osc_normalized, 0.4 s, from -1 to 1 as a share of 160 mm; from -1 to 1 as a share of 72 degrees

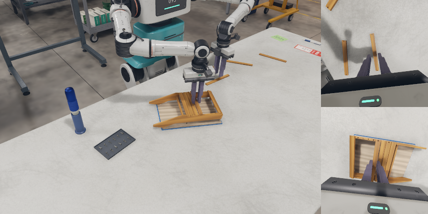R 517 -159 77, 0 1 -100, -50 -86 0, 16. L 392 141 46, 0 0 -100, 100 -8 0, 28. Base. Camera 1158 -874 809, -61 48 -63, 62 78 0

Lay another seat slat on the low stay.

[-0.001, -0.012, 0.006, 0.000, 0.000, 0.000, 0.80, 0.000, 0.000, 0.000, 0.000, 0.000, 0.000, 0.57, 0.000, 0.000, 0.000]
